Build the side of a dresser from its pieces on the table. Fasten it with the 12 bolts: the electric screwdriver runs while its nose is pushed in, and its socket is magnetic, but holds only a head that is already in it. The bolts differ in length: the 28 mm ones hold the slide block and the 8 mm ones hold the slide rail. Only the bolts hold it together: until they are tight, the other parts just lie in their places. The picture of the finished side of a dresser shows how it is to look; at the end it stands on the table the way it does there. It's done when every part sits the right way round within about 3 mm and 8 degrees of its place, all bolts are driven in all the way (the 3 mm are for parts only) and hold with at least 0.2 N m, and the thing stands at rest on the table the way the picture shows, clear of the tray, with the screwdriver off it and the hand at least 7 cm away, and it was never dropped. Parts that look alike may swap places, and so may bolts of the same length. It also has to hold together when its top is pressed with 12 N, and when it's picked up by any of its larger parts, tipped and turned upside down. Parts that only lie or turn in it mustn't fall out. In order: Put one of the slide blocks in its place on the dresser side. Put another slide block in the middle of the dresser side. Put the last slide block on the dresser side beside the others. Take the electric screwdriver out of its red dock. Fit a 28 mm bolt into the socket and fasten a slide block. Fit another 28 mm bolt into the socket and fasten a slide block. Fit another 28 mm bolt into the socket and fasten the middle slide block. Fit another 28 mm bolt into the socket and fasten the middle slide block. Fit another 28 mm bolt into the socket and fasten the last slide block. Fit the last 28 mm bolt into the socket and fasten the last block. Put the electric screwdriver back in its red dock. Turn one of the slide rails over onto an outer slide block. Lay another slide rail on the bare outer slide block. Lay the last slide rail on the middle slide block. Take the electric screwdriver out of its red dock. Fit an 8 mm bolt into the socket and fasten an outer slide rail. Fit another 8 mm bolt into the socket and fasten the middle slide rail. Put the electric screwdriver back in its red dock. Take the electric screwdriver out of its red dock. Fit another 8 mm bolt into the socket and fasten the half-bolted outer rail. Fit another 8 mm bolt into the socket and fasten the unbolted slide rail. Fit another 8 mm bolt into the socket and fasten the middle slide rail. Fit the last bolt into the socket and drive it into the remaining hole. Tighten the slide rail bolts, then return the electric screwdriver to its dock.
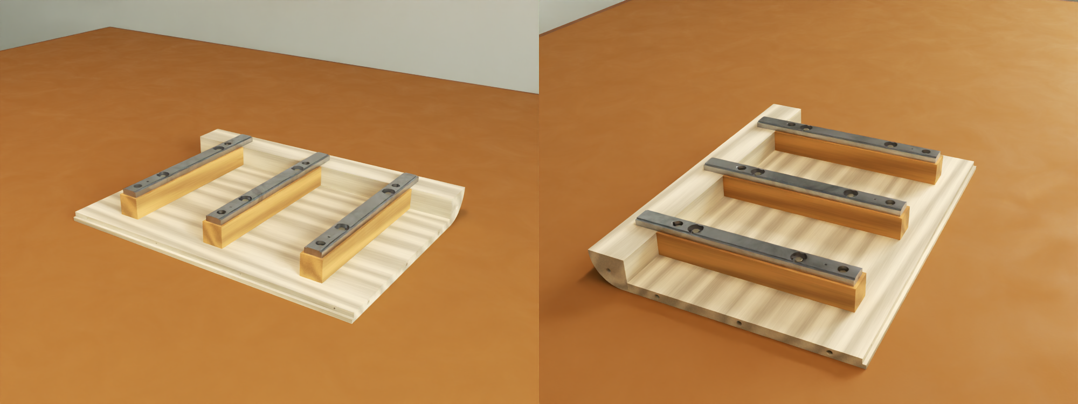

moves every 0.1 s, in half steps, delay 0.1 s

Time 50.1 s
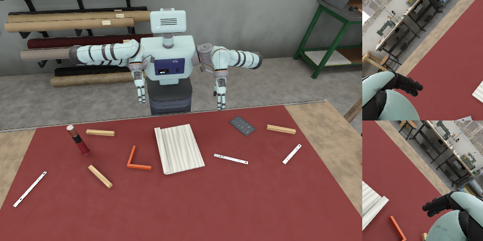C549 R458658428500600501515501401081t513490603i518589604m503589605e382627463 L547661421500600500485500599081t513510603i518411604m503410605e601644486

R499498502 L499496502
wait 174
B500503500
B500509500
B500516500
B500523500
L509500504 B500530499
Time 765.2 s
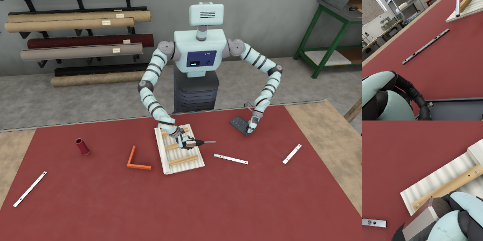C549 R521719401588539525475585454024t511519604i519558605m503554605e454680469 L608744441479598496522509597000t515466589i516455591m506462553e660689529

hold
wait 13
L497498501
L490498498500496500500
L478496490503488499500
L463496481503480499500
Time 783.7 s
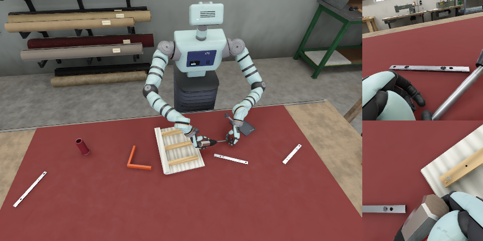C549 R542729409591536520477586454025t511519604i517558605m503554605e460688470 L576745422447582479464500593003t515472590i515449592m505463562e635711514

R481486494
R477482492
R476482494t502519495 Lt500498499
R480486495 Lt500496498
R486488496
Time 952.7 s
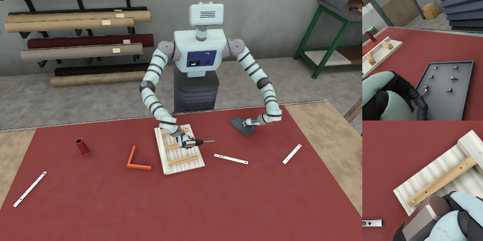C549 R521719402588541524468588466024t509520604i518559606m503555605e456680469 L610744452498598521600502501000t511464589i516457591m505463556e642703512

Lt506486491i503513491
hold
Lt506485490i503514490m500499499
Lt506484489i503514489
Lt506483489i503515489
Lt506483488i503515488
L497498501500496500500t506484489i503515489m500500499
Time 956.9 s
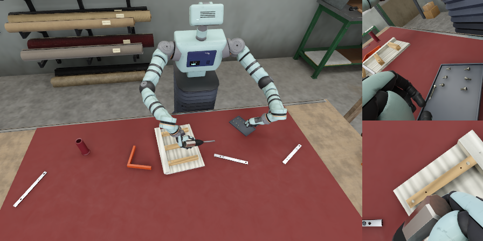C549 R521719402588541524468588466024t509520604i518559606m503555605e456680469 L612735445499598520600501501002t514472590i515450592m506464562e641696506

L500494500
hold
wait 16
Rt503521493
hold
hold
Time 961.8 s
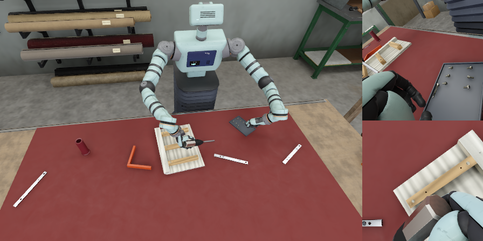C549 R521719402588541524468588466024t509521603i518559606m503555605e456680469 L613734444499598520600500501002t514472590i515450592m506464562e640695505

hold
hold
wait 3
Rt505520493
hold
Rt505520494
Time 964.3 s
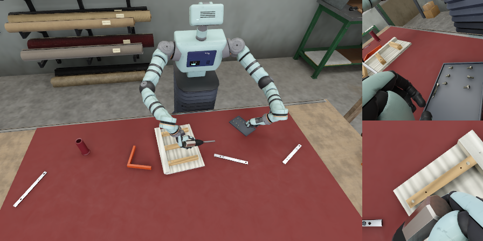C549 R521719402588541524468588466024t509520604i518559606m503554606e456680469 L613734444499598520600500501002t514472590i515450592m506464562e640695505

hold
Rm501493497 Lt501503504i499496505m499500504
Lt500513511i498484512m499496519
Lt500526514i499471513m498477536
Lt499532509i501468507m497456537
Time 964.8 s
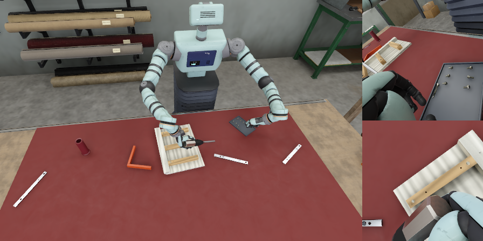C549 R521719402588541524468588466024t509520604i518559606m504555606e456680469 L613734444499598520600500501015t515479598i513440601m505463575e640695505

Lt499525502i504480501m499453523
Lt499514499i504489498m501467507
Lt499507499m501484500
hold
hold
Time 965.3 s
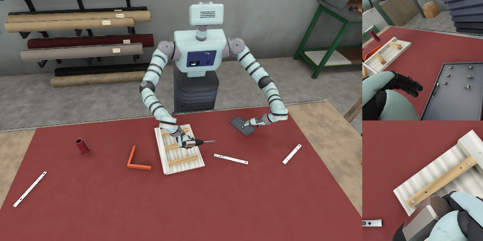C549 R521719402588541524468588466024t509520603i519559606m504555605e456680469 L613734444499598520600500501081t513510604i517411604m503411606e640695505

hold
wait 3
L499486502
L499472502
L495460506497498497500
L492452512493496492500
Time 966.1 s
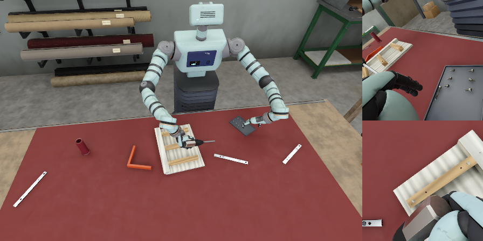C549 R521719402588541524468588466024t509520603i519559606m504555605e456680469 L613731444500598520600500501081t513510603i517411604m503410605e640694505

L487460518488494488500
L482478525481492483500
L479490528479492478500
L476496529479492478500
Rm500492497 L478502525482494481500
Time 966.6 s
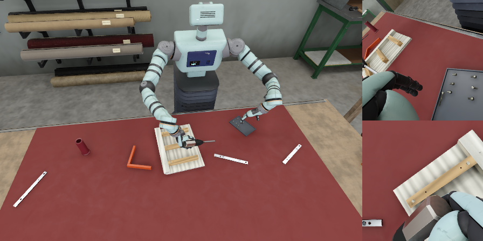C549 R521719402588541524468588466024t509520603i519559606m504555605e456680469 L609724449515599505598484509081t513510603i517411604m503410605e647694512

L485512519485496484500
L490516513492498490500
L493514506
L497508503
hold
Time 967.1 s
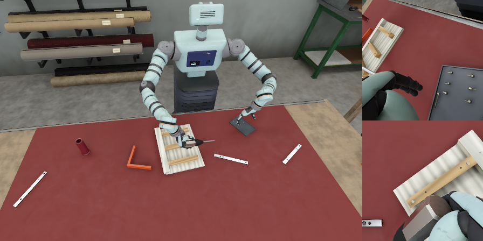C549 R521719402588541524468588466024t509520603i518559606m503555605e456680469 L606728452525597496596475514081t513510603i517411604m503410605e649697516

L499496502498500499500
hold
hold
hold
L500502504
L500508504e491516500
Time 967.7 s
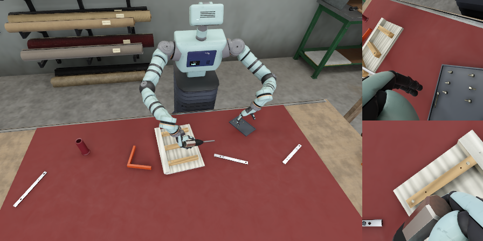C549 R521719402588541524468588466024t509520603i518559606m503555605e456680469 L606728452526597496596475514081t513510603i517411604m503410605e649698517

L498520504
L498534504
L501536503
L501532503
L501524503
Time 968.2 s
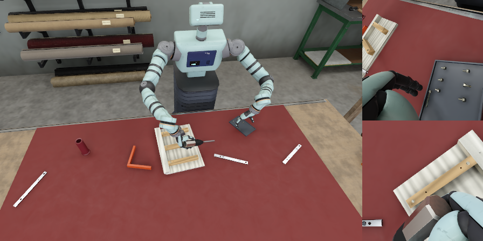C549 R521719402588541524468588466024t509520603i518559606m503555605e456681469 L606737452526597496596475514081t513510603i517411604m503410605e647703518

L501514503500498500500
L503508503
L507502503
L509498504
L512498503
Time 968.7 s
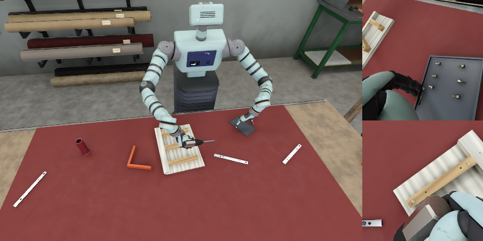C549 R521719402588541524468588466024t509520603i518559606m503555605e456681469 L607740452525597496596475514081t513510603i517409603m503410605e646705520

L514500504i501504502m500501500
Rt504520494 L515502505
L517502506
L519502506i500501500m501506502
L522500505i500499499m501509502
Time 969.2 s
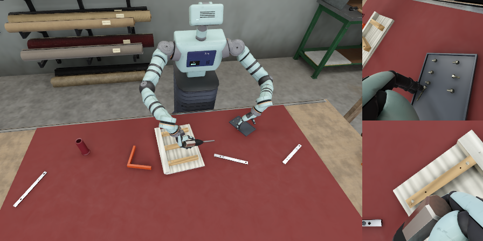C549 R521719402588541524468588466024t509520604i518559606m503555605e456681469 L610740453525597496596476515081t513511603i518412605m503402603e647705521

L522500505501500498500i500499499m501514503
L522502505m502518504
L524500506i500499500m503521504
L524500506m504523504
L524500506m504525504
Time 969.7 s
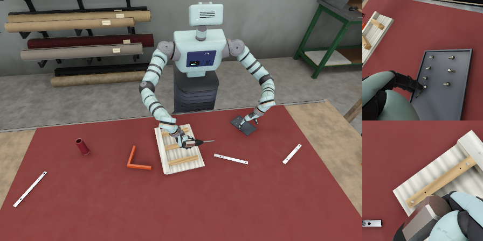C549 R521719402588541524468588466024t509520604i518559606m503555605e456681469 L614740453524597496596477515081t513511603i518411604m501400602e649704523

L521492507m504526504
L518480508m504526504
L512462508m504523502e506482492
L505442504m500494500
L497438501m499486499
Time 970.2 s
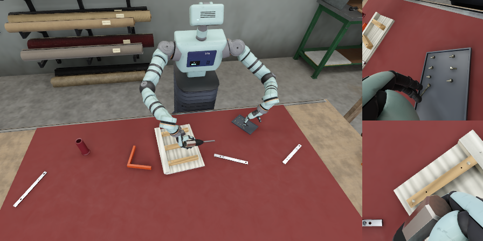C549 R521719402588541524468588465024t509520604i518559606m503555605e456680468 L618735454525597496596476515079t513510603i518411604m505427606e651701524

L496448500m498486499
L497464501m499492499
L499482502
hold
hold
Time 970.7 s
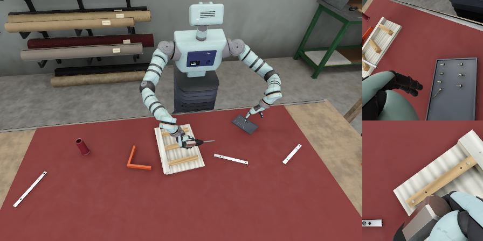C549 R521719402588541524468588466024t509520604i518559606m503555605e456680469 L617726454525597496596475515081t513510603i518411604m504410605e654695522

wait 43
Li499500500m500507500
Li497500500m500530494
Li496500500m501547476
Li496501500m501542463
Lm503523468
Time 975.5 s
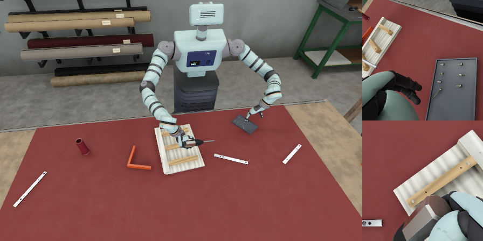C549 R521719402588541524468588466024t509520604i518559606m503555605e456680469 L617726454525597496596476514072t513510603i515410604m502441598e654695522

hold
Lm500502494
Lm500501495
Lm500500496
hold
